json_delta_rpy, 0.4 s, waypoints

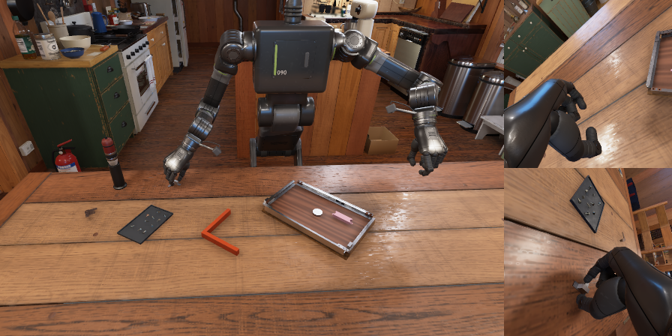R 275 -451 16, -20 -28 -94, 81 -59 0, 11, tips 15 29 124, 15 65 125, 6 44 73, -10 39 65, -21 39 58. L 474 329 163, 0 0 -100, -100 1 0, 19, tips 17 -23 106, 17 -71 107, 6 -44 74, -10 -40 66, -21 -39 59. Base. Camera 1195 -221 658, -84 5 -54, 6 100 0

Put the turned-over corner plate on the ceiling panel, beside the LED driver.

{"right": {"position": {"x": 0.4, "y": 0.7, "z": 9.8}, "grip": 0.12, "thumb": {"thumb_x": -0.1, "thumb_y": -0.1, "thumb_z": 0.0}, "index": {"index_x": -0.2, "index_y": -0.1, "index_z": -0.1}, "middle": {"middle_x": -0.1, "middle_y": 0.2, "middle_z": 0.4}, "ring": {"ring_x": 0.0, "ring_y": 1.0, "ring_z": 1.3}, "little": {"little_x": -0.1, "little_y": 0.3, "little_z": 1.6}}, "left": {"position": {"x": 0.0, "y": 0.1, "z": -0.1}, "rotation": {"roll": 0.0, "pitch": 0.1, "yaw": 0.0}, "thumb": {"thumb_x": 0.3, "thumb_y": 0.4, "thumb_z": -0.5}, "index": {"index_x": 0.2, "index_y": -0.3, "index_z": 0.1}, "middle": {"middle_x": 0.0, "middle_y": 0.0, "middle_z": 0.1}, "ring": {"ring_x": 0.0, "ring_y": -0.1, "ring_z": -0.1}, "little": {"little_x": -0.1, "little_y": -0.1, "little_z": 0.0}}, "base": {"forward": 0.0, "left": -0.1, "turn_left": 0.0}}
